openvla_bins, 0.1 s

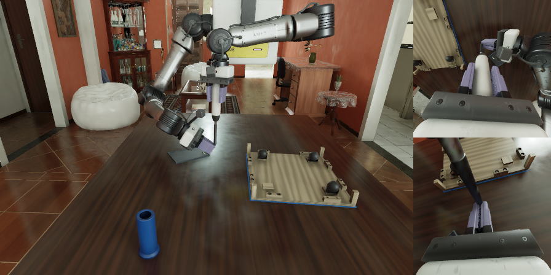R 13 37 894, 84 54 5, -19 38 -91, 2. L 32 -129 821, -3 93 36, -91 -17 37, 30. Base. Camera 466, 1 -92 -39

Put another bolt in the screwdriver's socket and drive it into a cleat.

128 128 128 128 128 128 45 128 128 128 128 128 128 3 128 128 128
